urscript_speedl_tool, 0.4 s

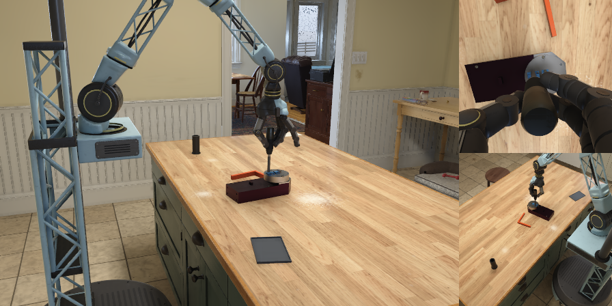R 160 395 1598, 1 99 11, 96 -4 26, 16, tips 0 -21 175, 30 14 177, 0 18 177, -30 95 176. Camera 1362, 0 26 96, 100 0 0

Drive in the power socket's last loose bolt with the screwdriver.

speedl(in_tool([0.000, 0.000, 0.000, 0.00, 0.00, 0.00]), a=5)
rq_move(254)
set_thumb([0.000, 0.000, 0.000])
set_index([0.000, 0.000, 0.000])
set_middle([0.000, 0.000, 0.000])
set_ring([0.000, 0.000, 0.000])
